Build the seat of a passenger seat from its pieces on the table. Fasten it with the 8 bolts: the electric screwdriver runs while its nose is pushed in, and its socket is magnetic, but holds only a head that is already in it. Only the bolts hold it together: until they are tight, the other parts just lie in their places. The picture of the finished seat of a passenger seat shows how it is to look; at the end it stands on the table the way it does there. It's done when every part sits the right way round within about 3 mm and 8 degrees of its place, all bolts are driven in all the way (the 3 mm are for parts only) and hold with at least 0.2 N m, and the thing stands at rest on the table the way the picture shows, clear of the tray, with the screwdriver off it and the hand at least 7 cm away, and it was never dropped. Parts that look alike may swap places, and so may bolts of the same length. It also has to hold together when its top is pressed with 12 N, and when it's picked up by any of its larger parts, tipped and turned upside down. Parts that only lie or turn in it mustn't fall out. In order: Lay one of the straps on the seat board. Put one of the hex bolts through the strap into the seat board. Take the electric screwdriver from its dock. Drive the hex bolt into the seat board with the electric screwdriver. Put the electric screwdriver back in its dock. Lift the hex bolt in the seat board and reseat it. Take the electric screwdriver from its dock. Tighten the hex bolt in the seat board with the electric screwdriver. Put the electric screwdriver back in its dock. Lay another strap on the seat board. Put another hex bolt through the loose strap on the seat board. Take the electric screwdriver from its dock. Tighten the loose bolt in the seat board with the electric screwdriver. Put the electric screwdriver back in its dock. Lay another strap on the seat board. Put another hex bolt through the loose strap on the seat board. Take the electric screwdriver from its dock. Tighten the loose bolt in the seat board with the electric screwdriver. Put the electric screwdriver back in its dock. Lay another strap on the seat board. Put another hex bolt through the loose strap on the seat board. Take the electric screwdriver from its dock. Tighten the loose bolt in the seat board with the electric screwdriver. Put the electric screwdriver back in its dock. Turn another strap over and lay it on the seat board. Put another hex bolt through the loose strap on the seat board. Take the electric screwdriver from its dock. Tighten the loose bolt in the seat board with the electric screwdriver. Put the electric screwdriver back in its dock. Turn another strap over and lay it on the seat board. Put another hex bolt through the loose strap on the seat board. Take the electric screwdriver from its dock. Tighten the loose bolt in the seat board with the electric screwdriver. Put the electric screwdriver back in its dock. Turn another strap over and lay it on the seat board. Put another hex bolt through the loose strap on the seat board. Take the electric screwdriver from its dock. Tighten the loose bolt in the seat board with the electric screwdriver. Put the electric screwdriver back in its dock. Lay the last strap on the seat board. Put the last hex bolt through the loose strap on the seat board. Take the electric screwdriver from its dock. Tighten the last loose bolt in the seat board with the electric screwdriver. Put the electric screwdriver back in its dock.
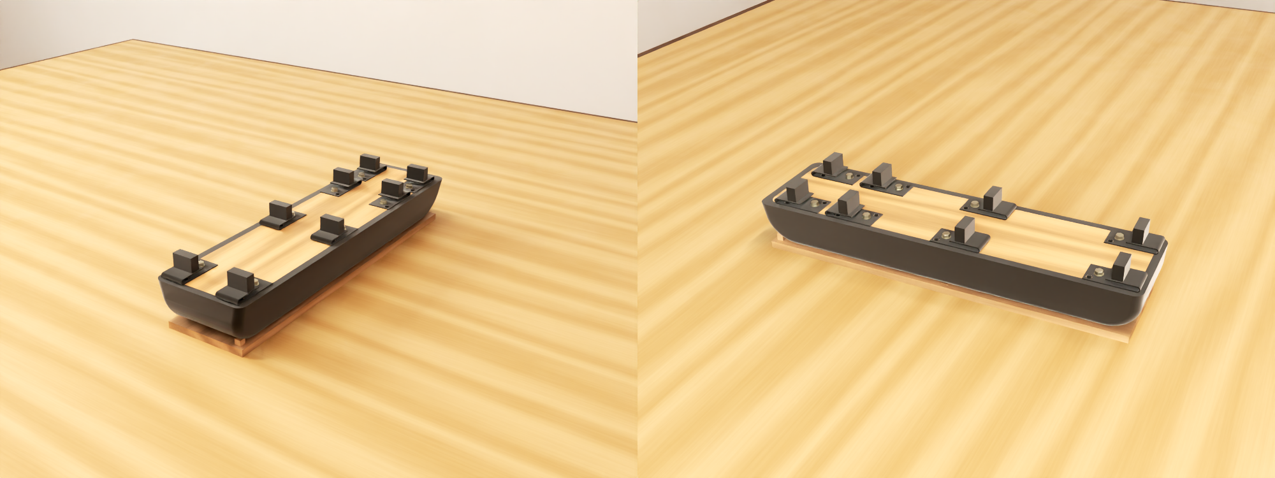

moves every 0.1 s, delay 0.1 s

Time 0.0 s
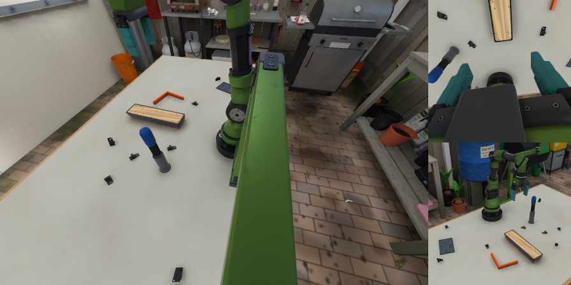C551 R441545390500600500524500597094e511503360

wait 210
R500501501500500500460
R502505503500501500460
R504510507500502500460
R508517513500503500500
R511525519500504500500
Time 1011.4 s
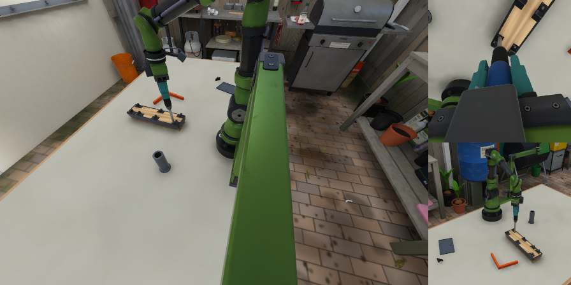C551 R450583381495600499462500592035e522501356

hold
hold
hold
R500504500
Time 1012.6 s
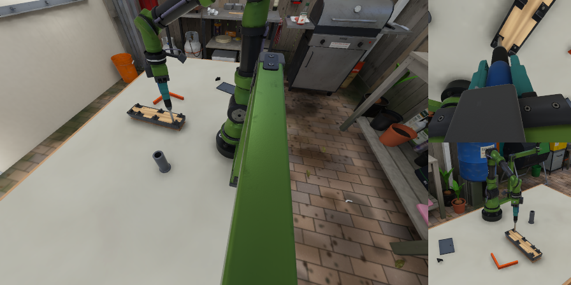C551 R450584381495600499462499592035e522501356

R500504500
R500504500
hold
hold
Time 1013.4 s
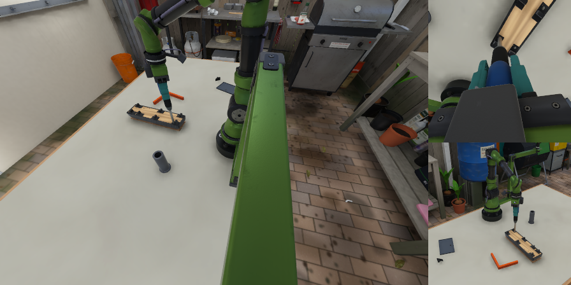C551 R450584381495600499462500592035e522501356

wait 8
R500501500
R500499500
R498499501499500499500
R494500504498500497500
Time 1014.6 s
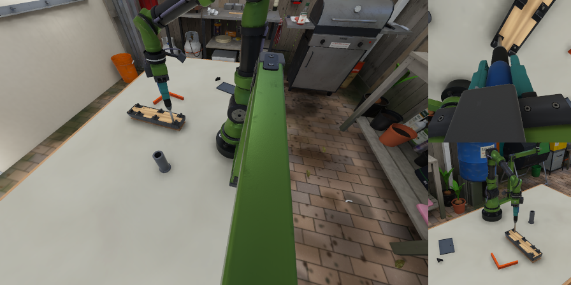C551 R450583381496600498462500592035e521501356

R491502506496500495500
R489502507495500493500
R489503507495500493500
R489504508495500493500
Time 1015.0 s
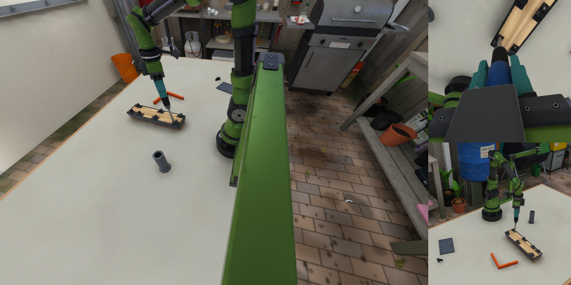C551 R446584383506599492462510592035e510503359

R489504508495500493500
R489504509495500493500
R489505509495500493500
R489506508495500493500
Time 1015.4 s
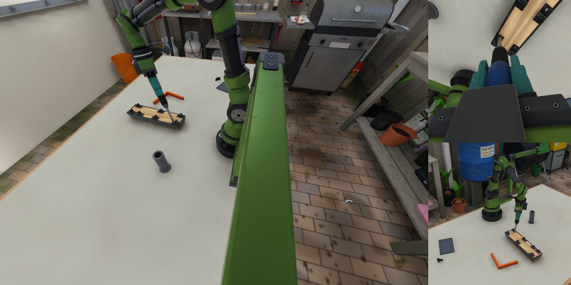C551 R442585387518597483464523591035e496507364

R489505508496500493500
R490505508497500494500
R493503506498500497500
R497500503500500499500
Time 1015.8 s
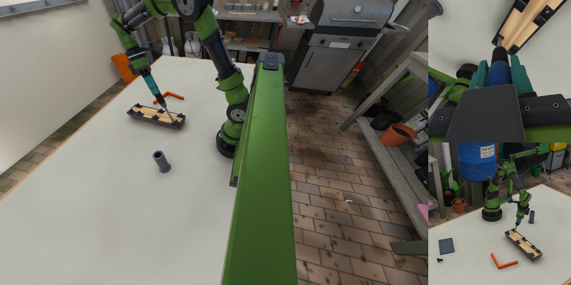C551 R438586390528593476467533589035e488511368

R498497502
R497495502
R496490501
R495484500
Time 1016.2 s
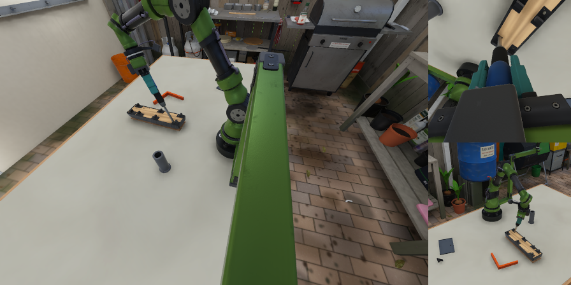C551 R437585391528593476468533589035e486512368

R495483494500500501500
R496485484501500503500
R497485471503500504500
R498484460504500505500
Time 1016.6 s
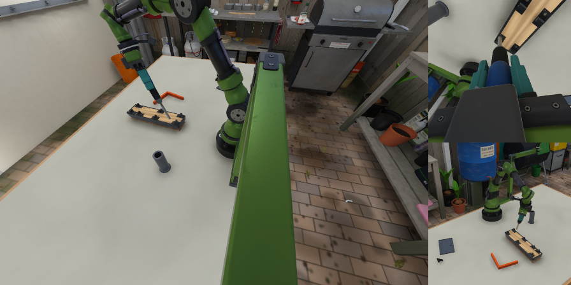C551 R435579388526594477467532589035e488511367

R499484453504500506500
R500483451504500507500
R503484450505500507500
R508486450505500507500
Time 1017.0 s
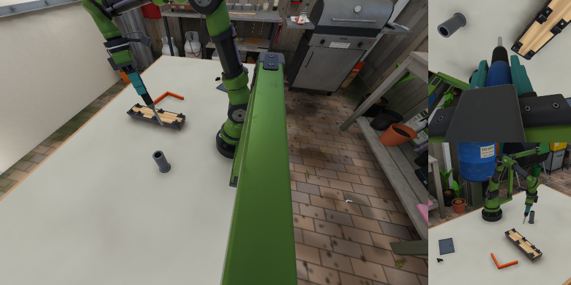C551 R434572368517597483464522591035e499506359

R512488451504500507500
R515489454504500507500
R518490456504500506500
R520492456504500506500
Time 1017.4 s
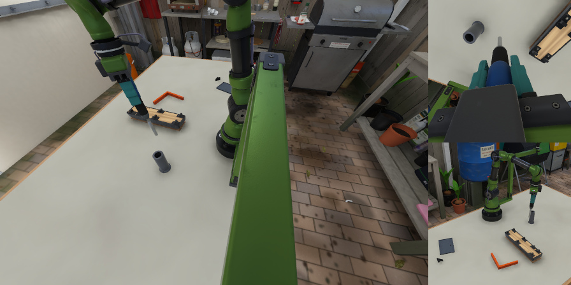C551 R439567347506599491463511592035e512502354

R520494458504500506500
R518496462504500505500
R512504472503500504500
R506514483
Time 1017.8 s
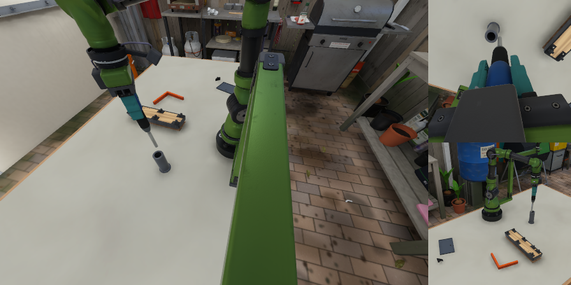C551 R447565329497600497462501592035e522501354

R502524491
R500529497500500500500
R500531499
R500531499
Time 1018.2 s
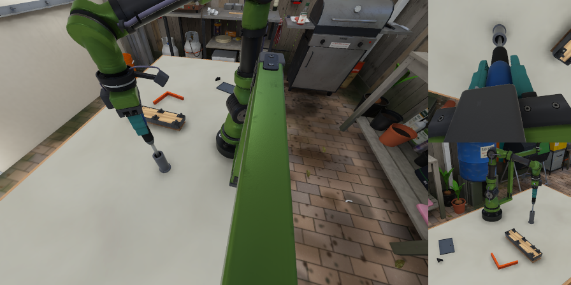C551 R448576324495600499462499592035e521501353

R500528500
R500523500
R500517500
R500512500
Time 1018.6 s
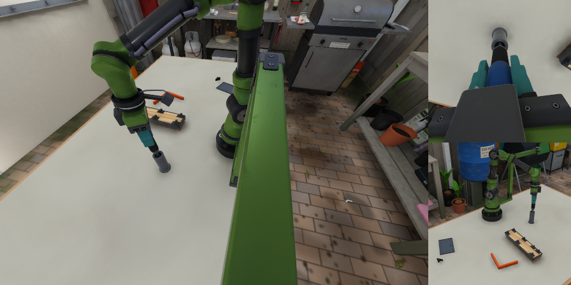C551 R448587324495600499462500592035e518502352

R500509500
R500508501
R500505501
hold
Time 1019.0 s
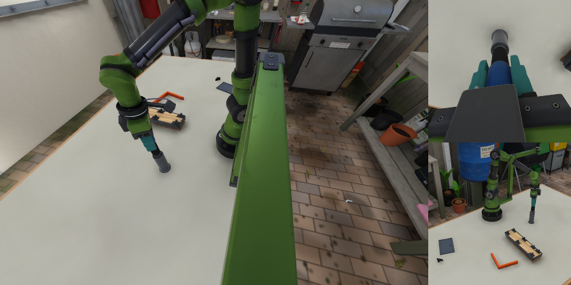C551 R448592324495600499462500592035e516502352

hold
hold
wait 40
R500500500500500501529
hold
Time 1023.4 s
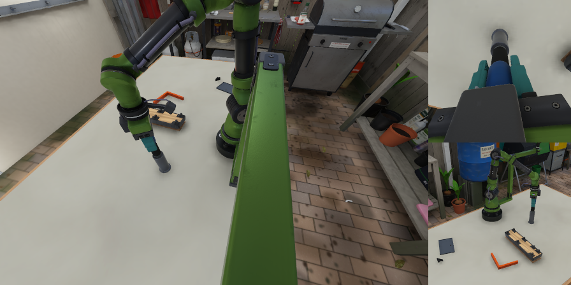C551 R448593324496600498462500592035e516502352

hold
hold
hold
hold
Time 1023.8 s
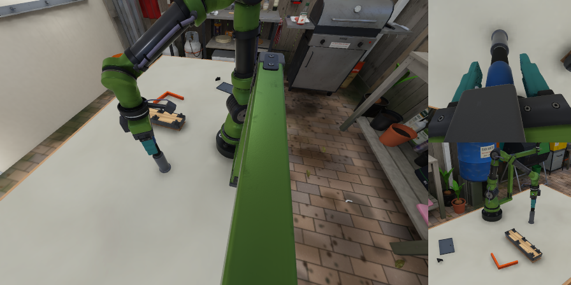C551 R448593324495600498462500592064e516502352

hold
R503498501
R506495502
R512492505
R517490509501500499500
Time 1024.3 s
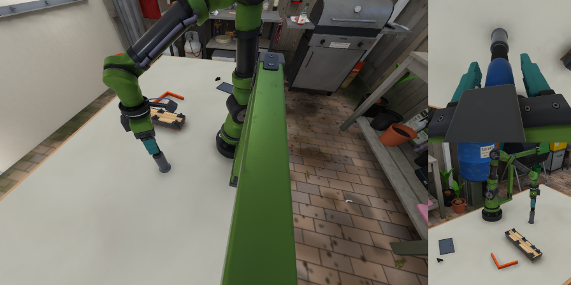C551 R449592324495600498462500592064e518502352

R519492513
R518495516501500498500
R516497519501500497500
R515497521501500496500
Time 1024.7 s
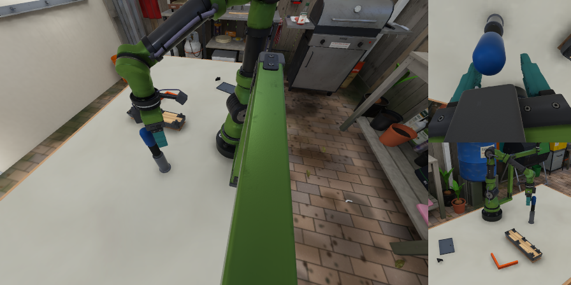C551 R457588329496600499462499592064e527501354

R516498522501500496500
R517499524501499496470
R518501530502499495500
R521503539502500494500
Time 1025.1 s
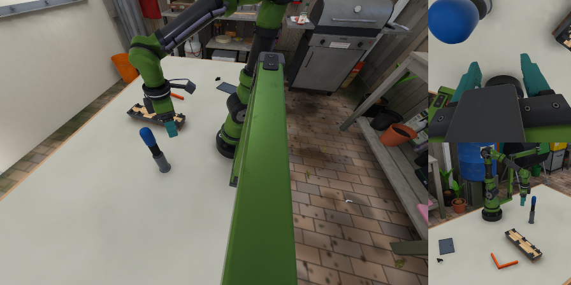C551 R464587339502600500461500592064e534502356

R524505545502500493500e514503506
R526505547502499493500
R527504549503499492500
R527503550503499492500
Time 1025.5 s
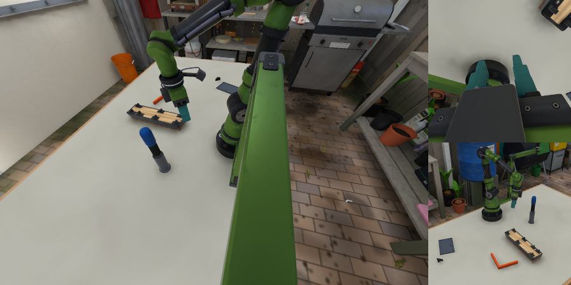C551 R475589357511599502460502592034e540503358

R525505549503499492500
R523506548503499492500
R522508548503499493500
R521509549503499493500
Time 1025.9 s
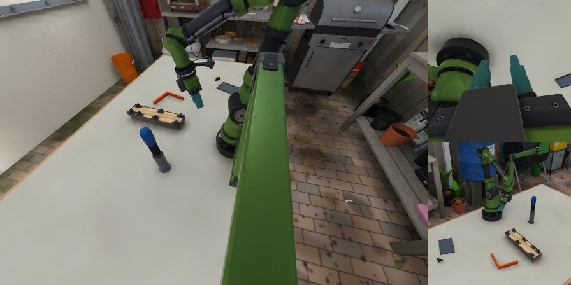C551 R486591378523597506460504591034e541503357

R518508551503500493500
R514506551503500494500
R512507553503499495500
R511509556502499495500
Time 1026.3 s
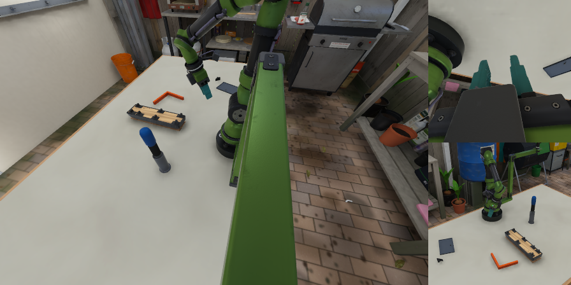C551 R494595400532594508460506591034e532502357

R510511556502499495500
R509511556503499495500
R507511556503499496500
R504511557502500497500
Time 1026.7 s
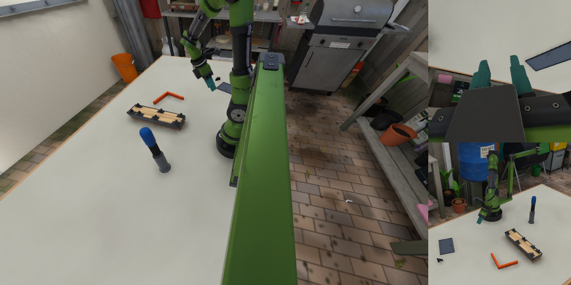C551 R499599423539592510459507591034e511503363

R501512556502500497500
R498513553502499497500
R497514553
R497515554501499499500
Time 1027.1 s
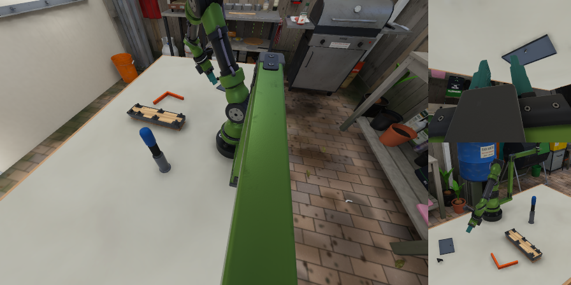C551 R501604446544589511460508591034e493511377

R497515555501499498500
R494515556502499498500
R492515556
R492515555502499499500
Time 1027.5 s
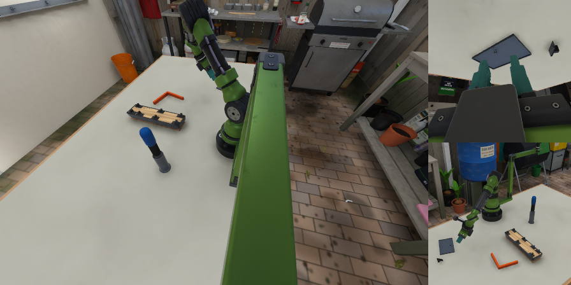C551 R500610470546588512460509591034e485525394

R492514553501499498500
R492514550501500498500
R492514541
R493514530501499500500
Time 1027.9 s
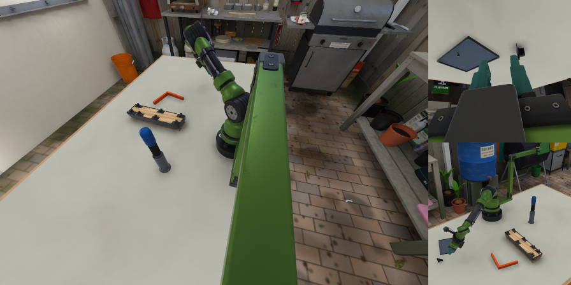C551 R498616492549586513460509591034e485544412

R495512518
R497510508
hold
R499502501
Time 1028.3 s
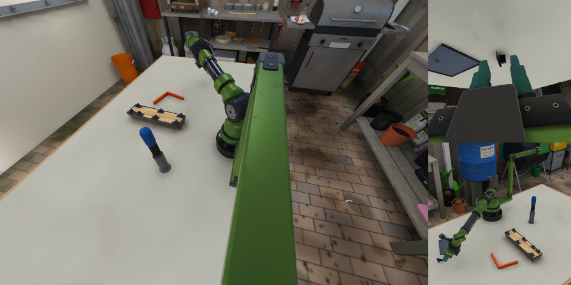C551 R496621501549586513459509591034e487556419

hold
hold
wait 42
R502500501
R506500503
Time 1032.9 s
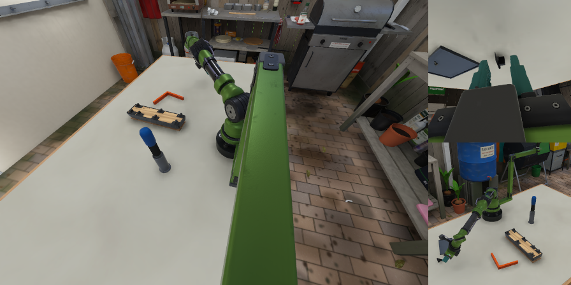C551 R496621501549586514459509591034e487556419

R513502505
R521505508499500500500
R524508509
R522509509
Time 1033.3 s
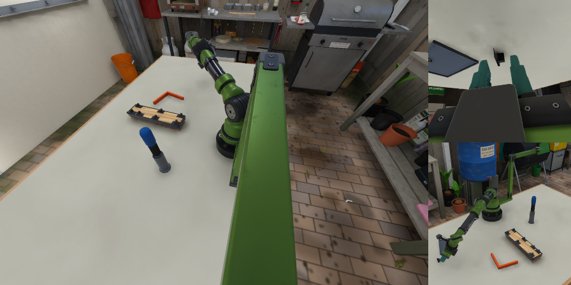C551 R501622503549586513459509591034e490557421

R517510507
R512512504499500501500
R508513502
R506511501500500500500
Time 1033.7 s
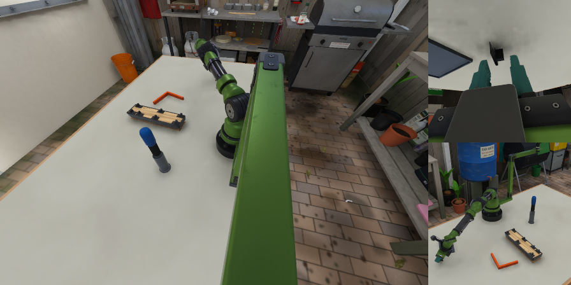C551 R509627506548587512459510591034e494560424

R503507501
hold
hold
hold
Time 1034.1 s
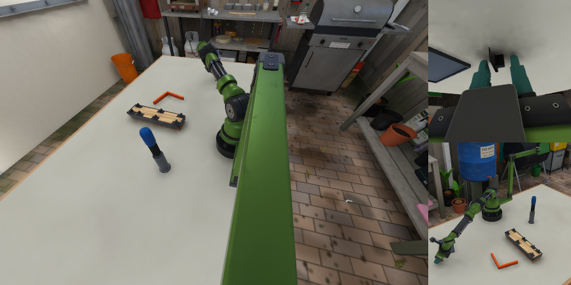C551 R511630506548587512459510591034e495562425

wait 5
R501500500500500500466
hold
R500500500
hold
hold
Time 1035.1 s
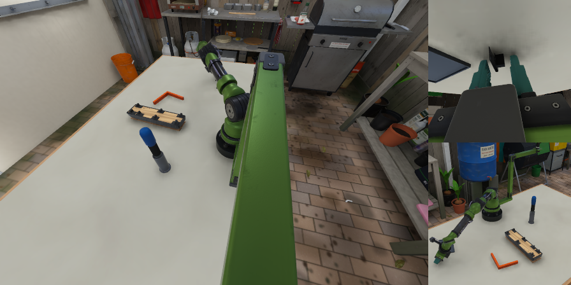C551 R511630506548587512459510591030e495562425

hold
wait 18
R500499500
R501495499
R500490499501501500500
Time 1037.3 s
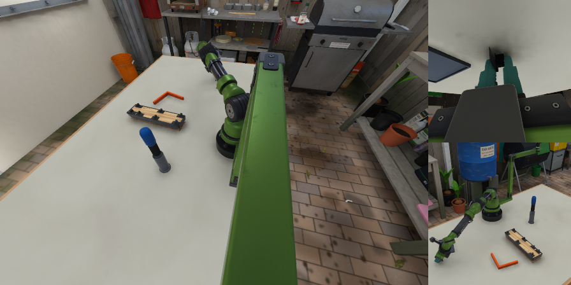C551 R511630506548587512459510591016e495562425

R498487498503504502500
R496487495505508504500
R494489492507514506500
R491491490510520508500
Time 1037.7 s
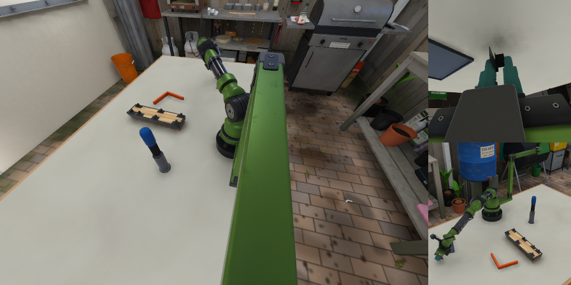C551 R510625505546588513465505593016e494556423

R489493488512524510500e490480487
R487495486513527511500
R488497486513528512500
R489497487512529512500
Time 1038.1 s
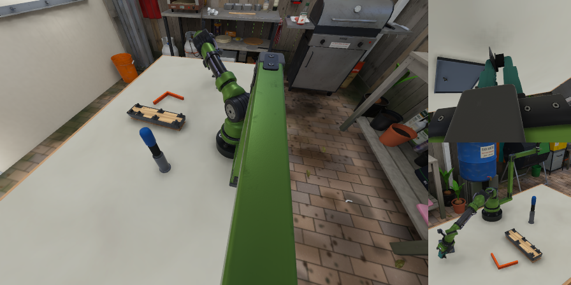C551 R506622500538591514499485599016e490548418

R489497487511529512500
R488498487510530512500
R487499486509530513500
R487500485508530513500
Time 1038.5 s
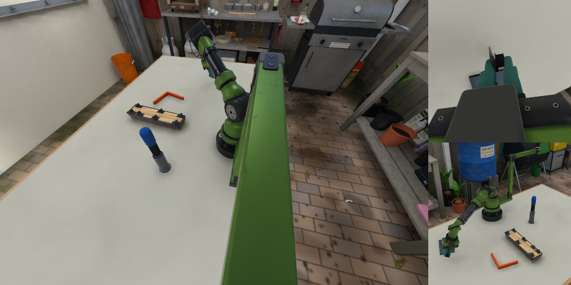C551 R500621494528595516545472585016e488541412

R488499485508530513500
R489499486507530513500
R490499486506530513500
R489499486505530513500
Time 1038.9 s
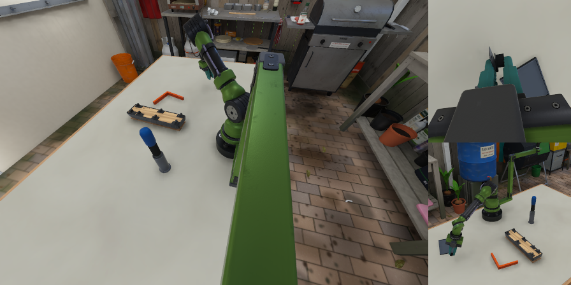C551 R495621487515597518585478547016e485534404

R488500486504530513500e493493487
R488501485503531514500
R488500485502531514500
R489500485501530514500
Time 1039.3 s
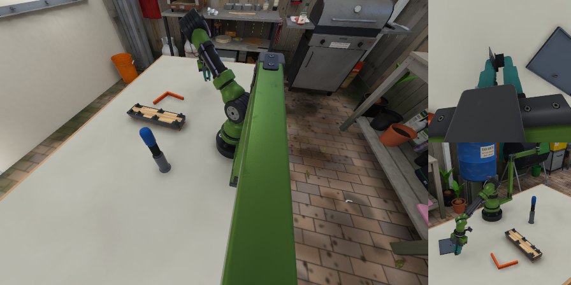C551 R490621482505598520599493508016e483531400

R489501485500530514500
R489501486500530514500
R488502486499530514500
R487502485498530514500
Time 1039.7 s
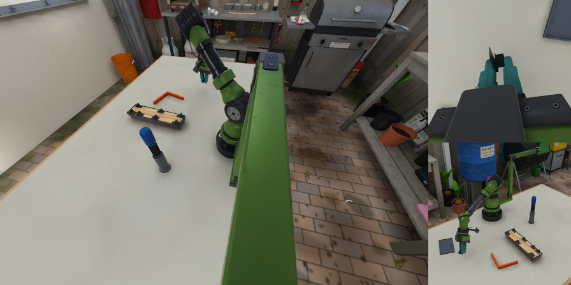C551 R485621475494597521592514463016e482528395

R487502485497530514500e494497489
R487502485496530515500
R488502485495530515500
R488502485494529515500
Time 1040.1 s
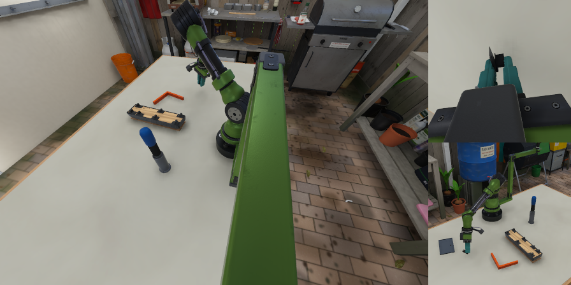C551 R479622468481595523556530422016e480525389

R488503486493529515500
R489503486493529515500
R489503486492528515500
R489504487492525514500
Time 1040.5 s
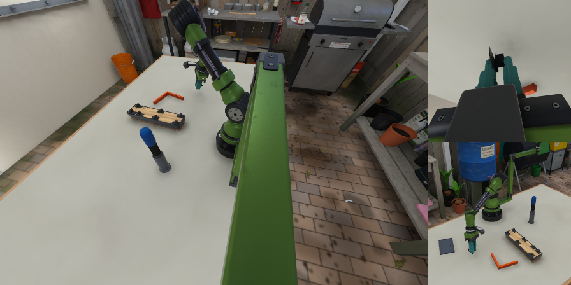C551 R474623463472593525515530406016e479524387

R490505489492522512500e495501495
R491505490493519510500
R492505491494516509500
R493506492494513508500
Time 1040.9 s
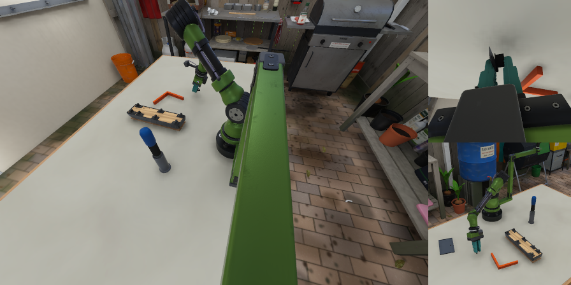C551 R470625457463589526477518404016e478524384

R494508495496510506500
R497509497497507504500
R499509498
R501508499
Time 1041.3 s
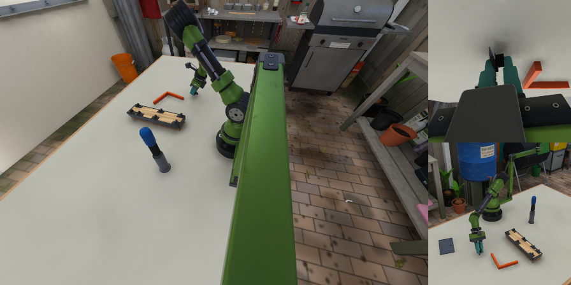C551 R467629455458587526460508409016e477526385

hold
R500501500
hold
hold
hold
